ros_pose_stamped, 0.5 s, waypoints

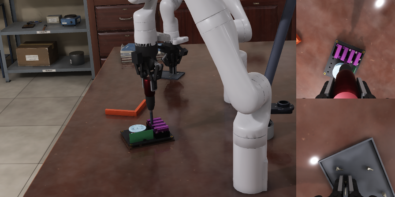R 333 -676 788, 0 0 -100, 68 73 0, 6. L 368 2 964, -1 -1 -100, -71 71 0, 38. Camera 175 1571 1524, 12 -92 -36, -99 -10 -7
right_pose: {position: {x: 0.3332, y: -0.6756, z: 0.7882}, orientation: {x: -0.368, y: -0.930, z: 0.000, w: 0.001}}
right_gripper: {position: 0.0062}
left_pose: {position: {x: 0.3679, y: 0.0025, z: 0.9636}, orientation: {x: 0.383, y: -0.924, z: 0.005, w: 0.006}}
left_gripper: {position: 0.0375}

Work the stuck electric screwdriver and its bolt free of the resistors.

right_pose: {position: {x: 0.3399, y: -0.6700, z: 0.7883}, orientation: {x: -0.368, y: -0.930, z: 0.000, w: 0.002}}
right_gripper: {position: 0.0033}
left_pose: {position: {x: 0.3681, y: 0.0045, z: 0.9526}, orientation: {x: 0.384, y: -0.923, z: 0.007, w: 0.009}}
left_gripper: {position: 0.0278}
